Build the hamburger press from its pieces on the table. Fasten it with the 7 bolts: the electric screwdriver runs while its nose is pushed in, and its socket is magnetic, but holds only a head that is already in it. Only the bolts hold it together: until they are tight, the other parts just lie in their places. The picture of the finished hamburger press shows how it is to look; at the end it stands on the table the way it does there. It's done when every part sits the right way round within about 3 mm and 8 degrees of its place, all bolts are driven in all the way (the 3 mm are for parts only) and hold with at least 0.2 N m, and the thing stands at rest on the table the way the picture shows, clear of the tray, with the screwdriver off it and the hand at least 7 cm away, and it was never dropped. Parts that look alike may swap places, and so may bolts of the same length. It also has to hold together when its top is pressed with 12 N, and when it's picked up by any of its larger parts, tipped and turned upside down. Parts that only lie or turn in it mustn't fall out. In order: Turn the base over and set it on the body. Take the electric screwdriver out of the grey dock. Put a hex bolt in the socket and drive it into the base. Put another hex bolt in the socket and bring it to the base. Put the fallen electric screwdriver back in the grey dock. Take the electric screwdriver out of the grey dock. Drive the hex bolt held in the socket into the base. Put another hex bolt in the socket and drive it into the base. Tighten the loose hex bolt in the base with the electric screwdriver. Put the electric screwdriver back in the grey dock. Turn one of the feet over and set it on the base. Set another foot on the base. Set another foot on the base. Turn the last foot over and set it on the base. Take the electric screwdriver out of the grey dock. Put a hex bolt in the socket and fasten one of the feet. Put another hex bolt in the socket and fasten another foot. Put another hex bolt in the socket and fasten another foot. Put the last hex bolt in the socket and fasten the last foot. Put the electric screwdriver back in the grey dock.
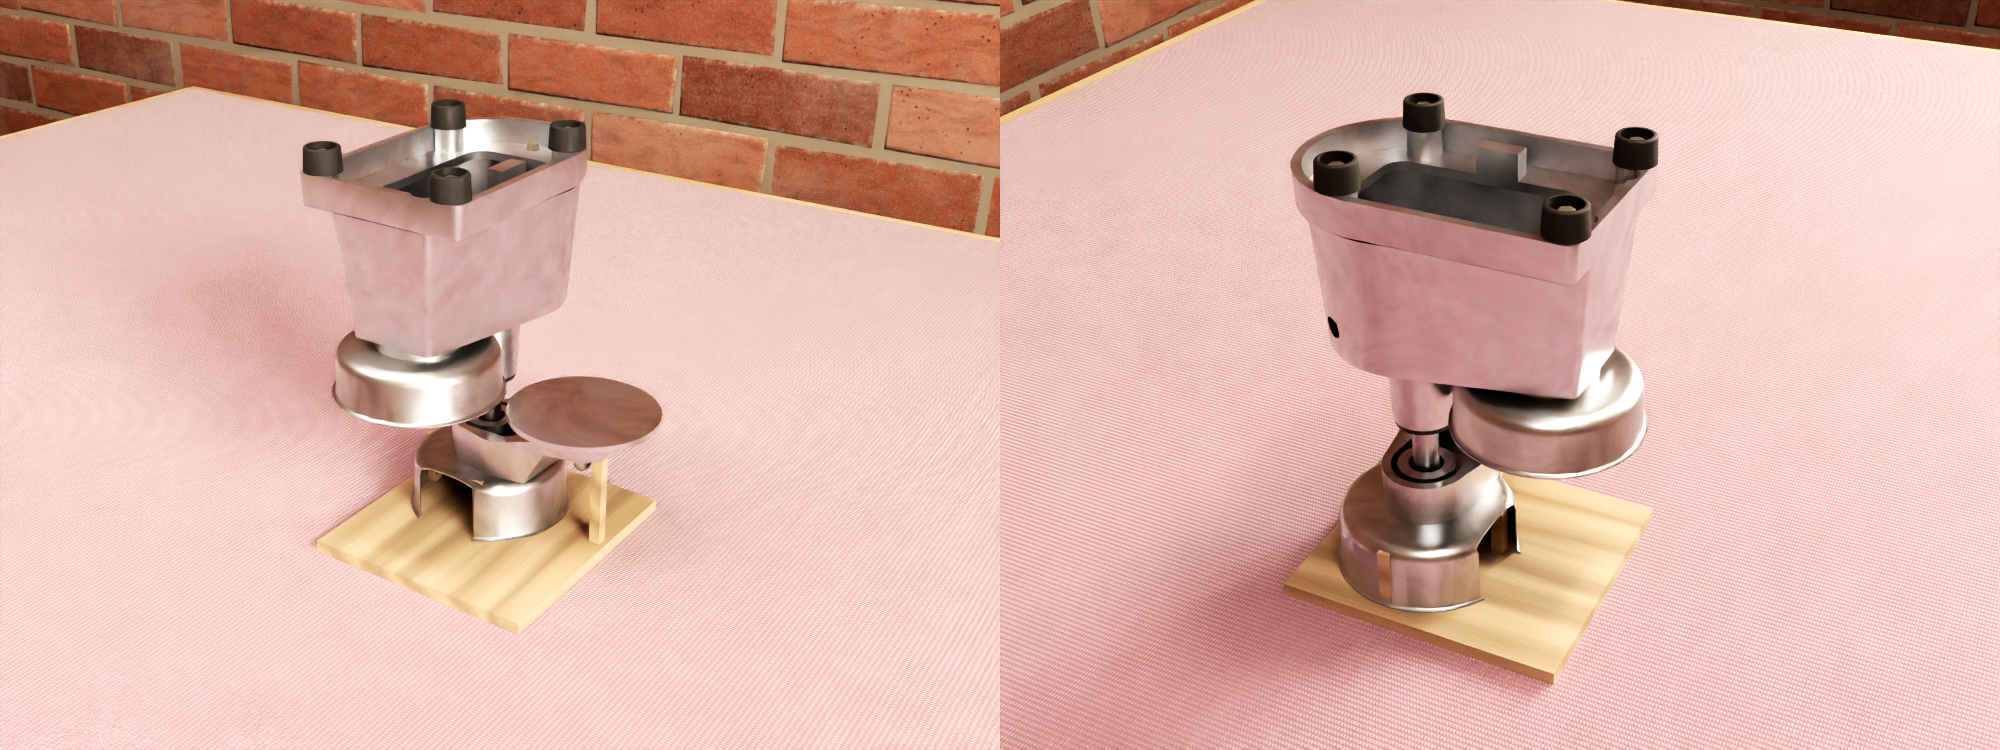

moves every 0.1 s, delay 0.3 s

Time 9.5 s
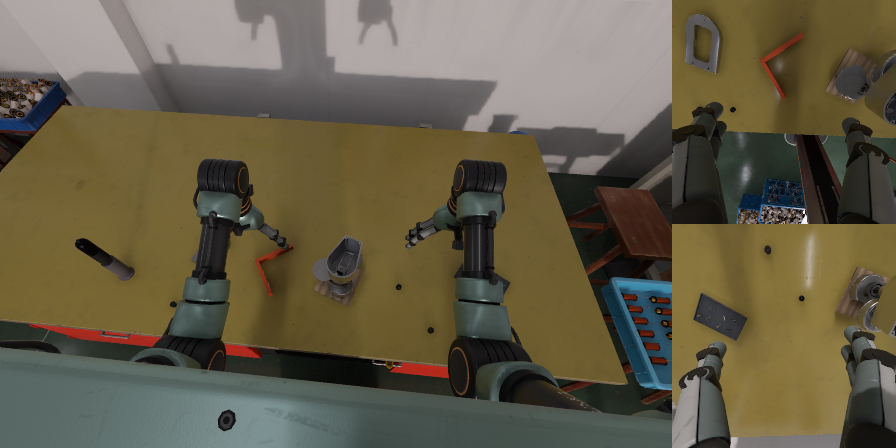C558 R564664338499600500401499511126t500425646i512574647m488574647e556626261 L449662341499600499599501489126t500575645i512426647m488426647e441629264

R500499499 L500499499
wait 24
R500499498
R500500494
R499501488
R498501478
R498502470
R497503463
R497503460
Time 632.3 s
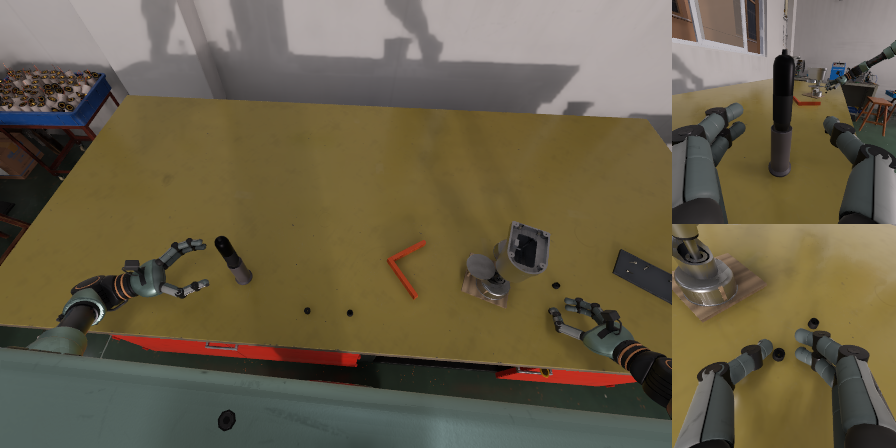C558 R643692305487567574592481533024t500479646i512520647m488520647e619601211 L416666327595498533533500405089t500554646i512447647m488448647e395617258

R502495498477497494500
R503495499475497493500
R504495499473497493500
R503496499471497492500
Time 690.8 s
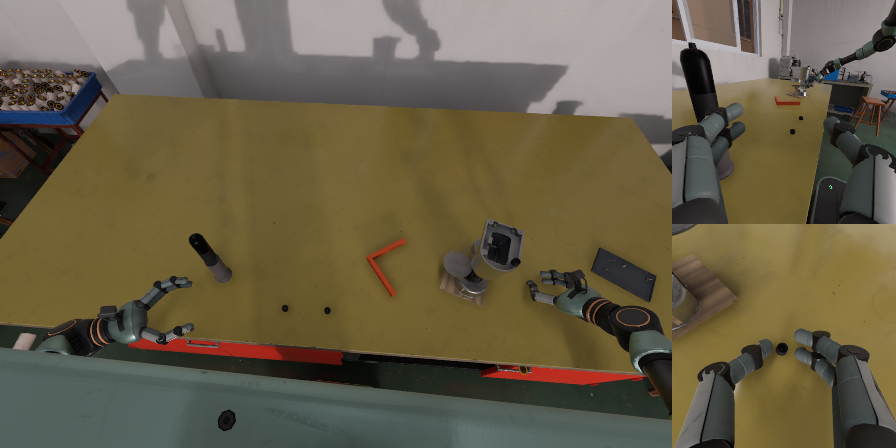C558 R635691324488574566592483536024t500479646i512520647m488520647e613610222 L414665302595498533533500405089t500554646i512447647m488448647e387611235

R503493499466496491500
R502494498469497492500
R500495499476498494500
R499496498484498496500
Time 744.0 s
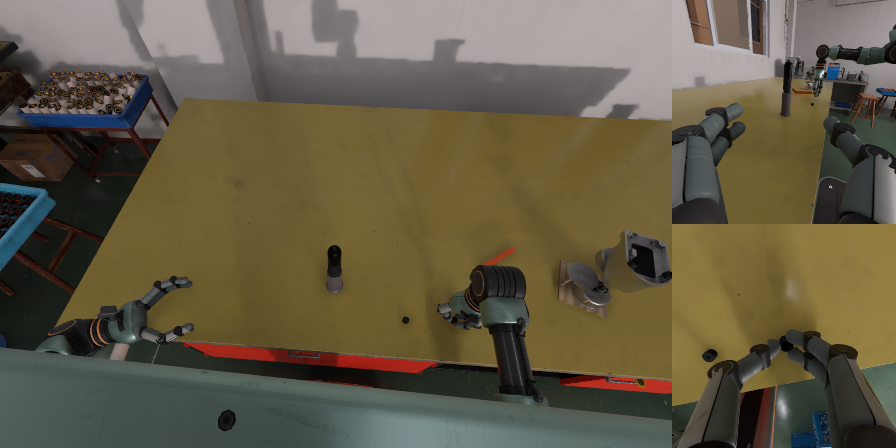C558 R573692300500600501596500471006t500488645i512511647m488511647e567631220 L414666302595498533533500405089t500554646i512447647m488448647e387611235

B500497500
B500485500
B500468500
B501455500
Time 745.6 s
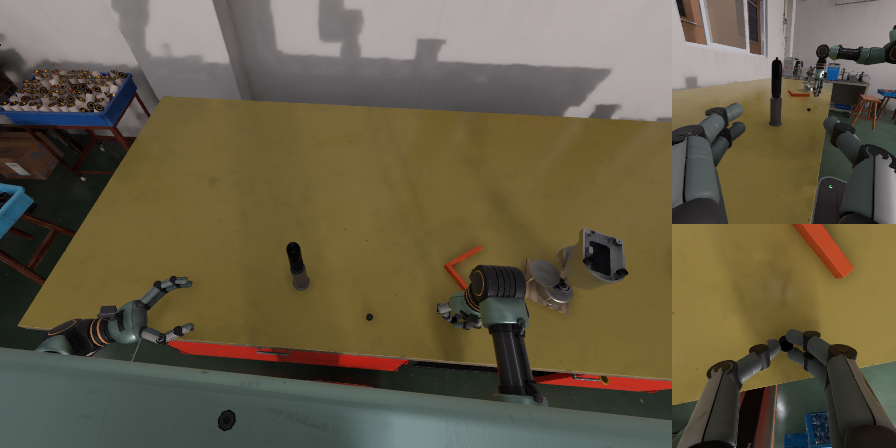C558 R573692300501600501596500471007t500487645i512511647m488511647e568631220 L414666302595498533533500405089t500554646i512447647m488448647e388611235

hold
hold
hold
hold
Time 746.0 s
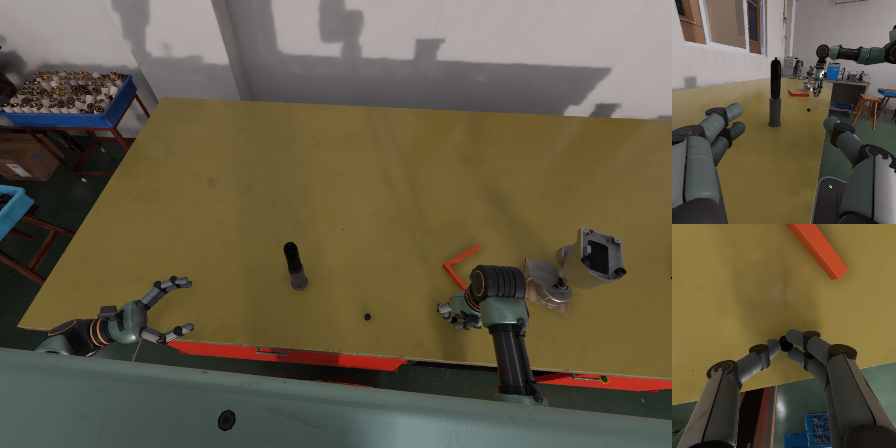C558 R573692300500600501596500471007t500487645i512511647m488511647e567631220 L414666302594498533533500405089t500554646i512447647m488448647e387611235

hold
hold
hold
hold
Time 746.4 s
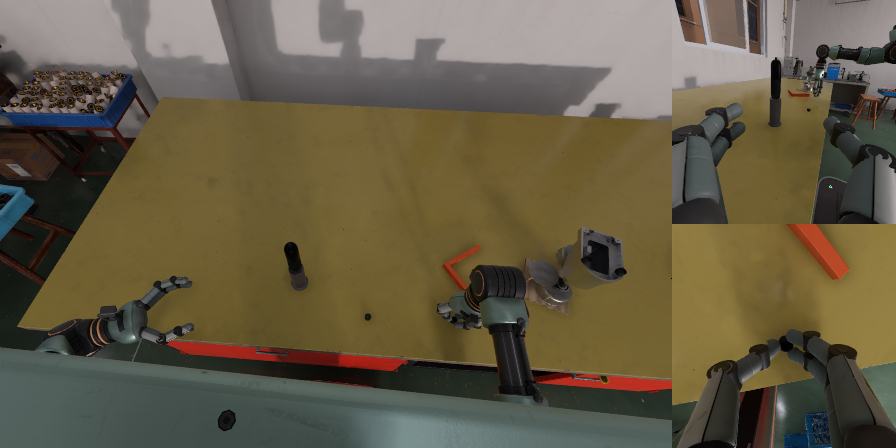C558 R572692300500600501596500471007t500487645i512511647m488511647e567631220 L414666302595498533533500405089t500554646i512447647m488448647e387611235

hold
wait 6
R502498499
R504493500500498500500t500504499
R508487502500496500500
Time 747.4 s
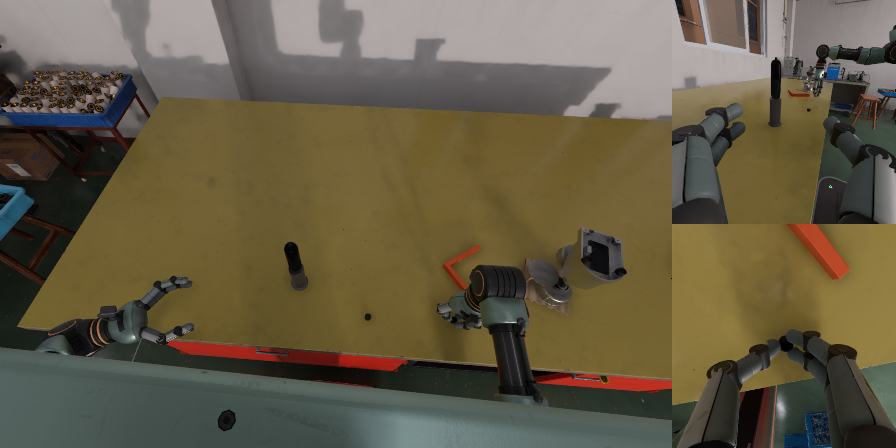C558 R572692300500600501596500471007t500487645i512511647m488511647e567631220 L414666302595498533533500405089t500554646i512447647m488448647e387611235

R514478503500493500500
R520469505500490500500
R525462508500486500500t500505498
R529458510500484500500
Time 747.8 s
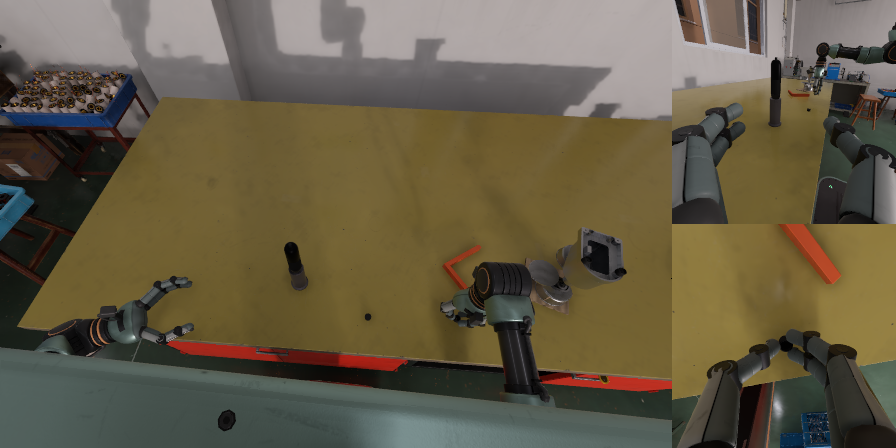C558 R576687301501600501597500476007t500487646i512510647m488511647e572631221 L414666302595498533533500405089t500554646i512447647m488448647e387611235

R531457512500483501500
R532459512500483501500
R534460512500482500500
R535463511500481500500
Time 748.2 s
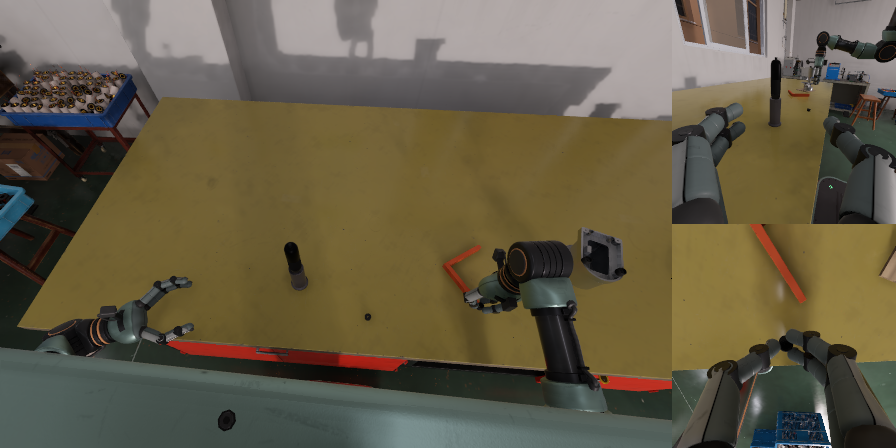C558 R586671304500600501600500497007t500487646i512510647m488511647e589626226 L414666302595498533533500405089t500554646i512447647m488448647e387612235

R536464512499480500500
R536467513499480500500
R538470514500479500500
R542472515501477500500
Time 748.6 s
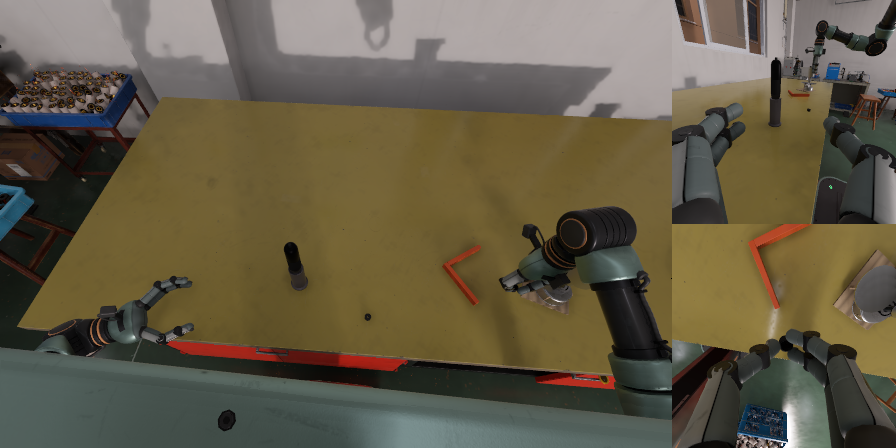C558 R601655309500600501597500524007t500487646i512510647m488511647e608615233 L414666302595498533533500405089t500554646i512447647m488448647e387612235

R543476516500476500500
R545479516500475500500
R545484517500474500500
R545488517501474500500
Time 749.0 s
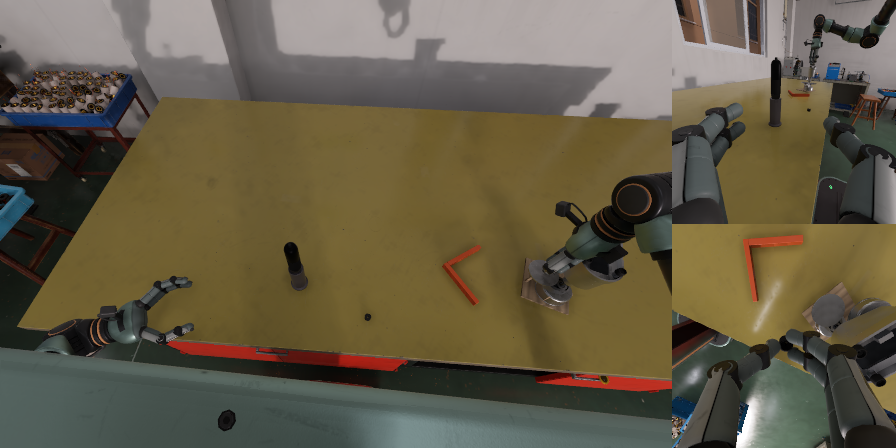C558 R617644315500600501584500554006t500487646i512510647m488511647e619603239 L414665302595498533533500405089t500554646i512447647m488448647e387611235

R545493518500473500500
R547498518500472499500
R547505517500472499500
R545510515501474499500
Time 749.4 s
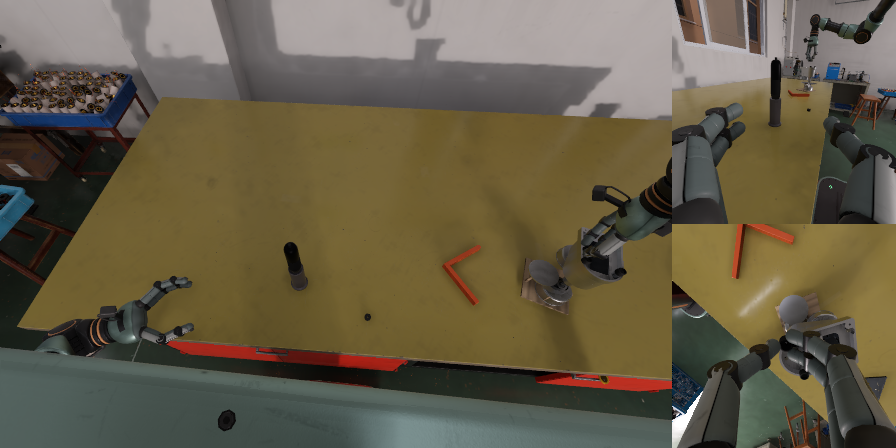C558 R637639322499600501559500581006t500487645i512510647m488511647e621598248 L414665302595498533533500405089t500554646i512447647m488448647e387611235

R541511513501477499500
R533510511501481498500
R524508507500487498500
R515506504500491499500
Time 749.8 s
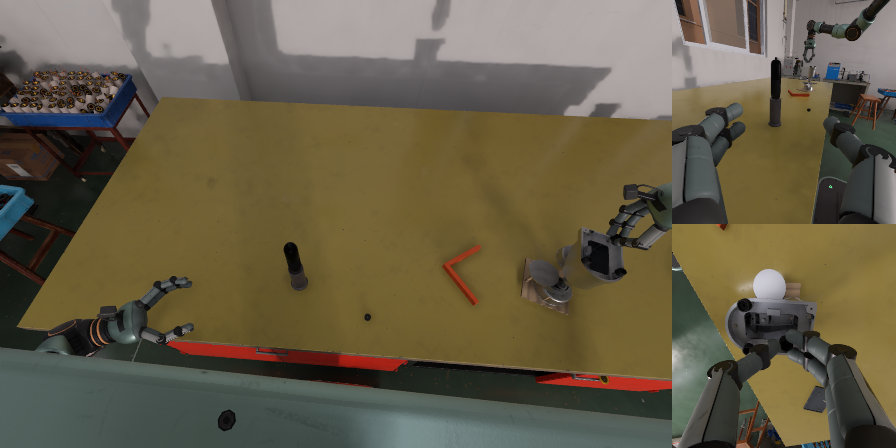C558 R656642329498600501526500597006t500487645i512510647m488511646e619594260 L414665302595498533533500405089t500554646i512447647m488448647e386611235

hold
R502500500
hold
hold
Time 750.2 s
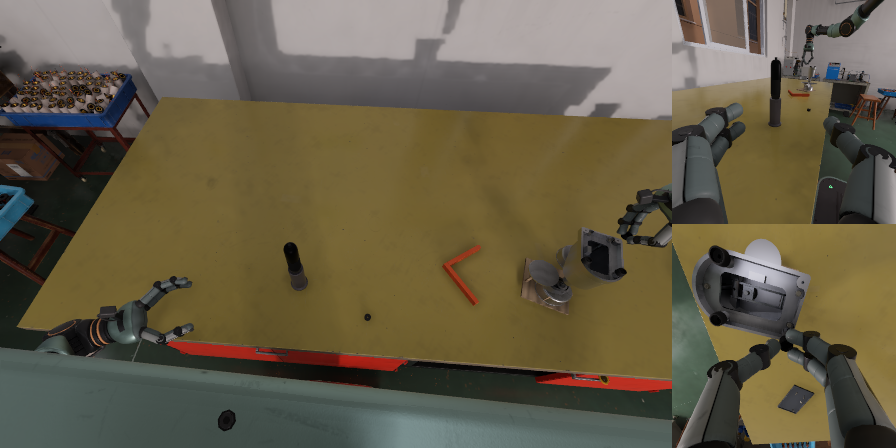C558 R663645331498600501512500599006t500487645i512510647m488511646e618591267 L414665302595498533533500405089t500554646i512447647m488448647e387611235

R499499499500500499500
hold
hold
hold
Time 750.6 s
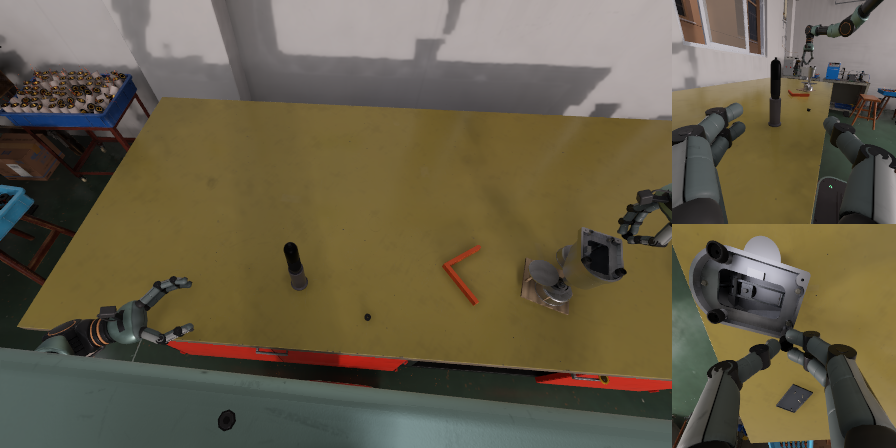C558 R663645331499600501512499599006t500487645i512510647m488511646e618591267 L414665302595498533533500405089t500554646i512447647m488448647e386611235

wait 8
R500501499
R499503499
R499506499
R498509499
R499508499
